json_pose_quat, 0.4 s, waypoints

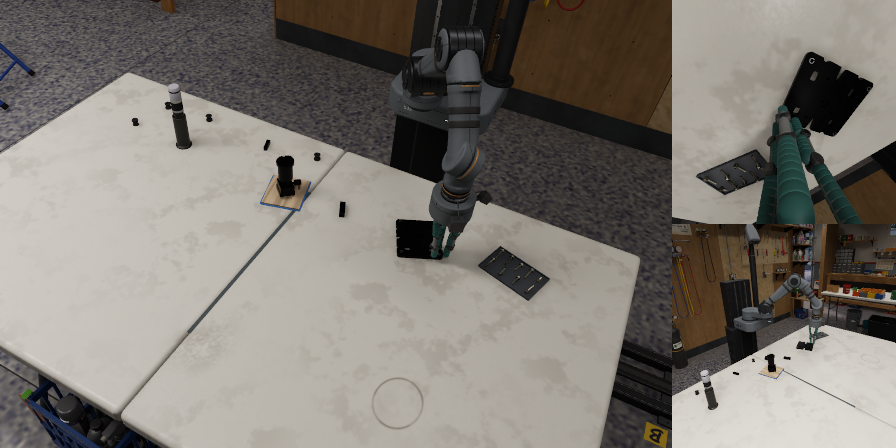R 515 230 31, -5 -2 -100, 1 -100 2, 19. Base. Camera 1525 423 1098, -64 -31 -71, -47 88 4
{"arm": {"position": [0.515, 0.230, 0.031], "rotation": [0.010, 1.000, 0.005, -0.024], "gripper": 0.019}, "base": [0.000, 0.000, 0.000]}

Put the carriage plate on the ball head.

{"arm": {"position": [0.515, 0.230, 0.021], "rotation": [0.010, 1.000, 0.000, -0.023]}, "base": [0.000, 0.001, 0.000]}
